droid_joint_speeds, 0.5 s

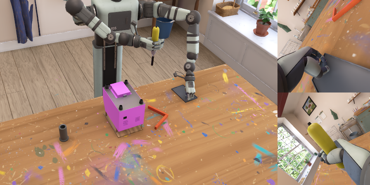R joints 130 20 39 109 -31 27 29, 537 90 444, 2 100 4, 100 -2 0, 0, tips 12 48 97, 17 37 103, 4 32 100, -10 37 101. L joints 104 40 10 92 -18 15 -58, 539 311 -1, 11 -4 -99, -96 27 -11, 0, tips 15 -34 88, 16 -45 90, 6 -37 54, -8 -34 48. Torso joints 726. Base. Camera 1753 -579 1218, -71 32 -63, 37 93 7

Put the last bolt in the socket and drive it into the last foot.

[0.04, -0.29, 0.21, -0.35, 0.32, -0.05, 0.36, 1.00, 0.000, 0.000, 0.000, 0.000, 0.000, 0.000, 0.000, 0.000, 0.000, 0.000, 0.000, 0.000, 0.00, 0.00, 0.00, 0.00, 0.00, 0.00, 0.00, 1.00, -0.001, 0.002, 0.002, 0.000, 0.000, 0.000, 0.000, 0.000, 0.004, 0.000, -0.003, 0.002, 0.000, 0.000, 0.000, 0.000]
